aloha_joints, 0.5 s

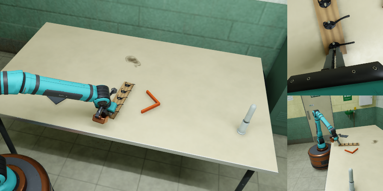R joints 32 5 113 20 50 120, 649 -295 33, 33 10 -94, 29 -96 0, 6. Base. Camera -94 -1009 1199, 59 39 -71, 60 -80 5
[0.550, 0.091, 1.978, 0.344, 0.867, 2.103, 0.06, 0.000, 0.000, 0.000]

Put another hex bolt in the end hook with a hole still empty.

[0.551, 0.095, 1.983, 0.347, 0.859, 2.097, 0.07, 0.000, 0.000, 0.000]
